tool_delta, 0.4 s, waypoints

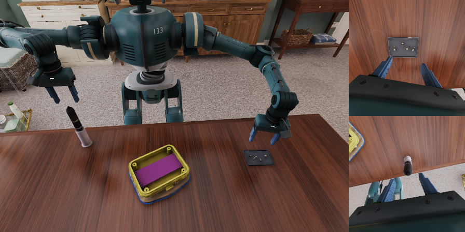R -414 437 564, 0 100 0, -100 0 -8, 62. L 360 597 492, -3 100 1, -98 -4 18, 75. Base. Camera 1462, 0 68 73, 100 0 0

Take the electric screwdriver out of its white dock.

R500500500500500500500 L499492518505500500500 B499500500
